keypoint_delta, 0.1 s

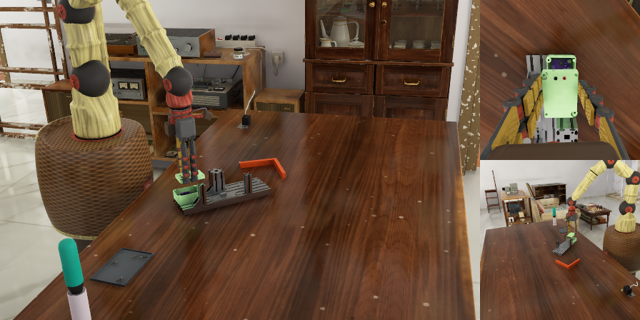R -190 697 1563, 0 100 0, -44 0 90, 50. Base. Camera 809, -2 39 92, 100 4 0

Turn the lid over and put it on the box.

R488515496496500504504500495 B500500500
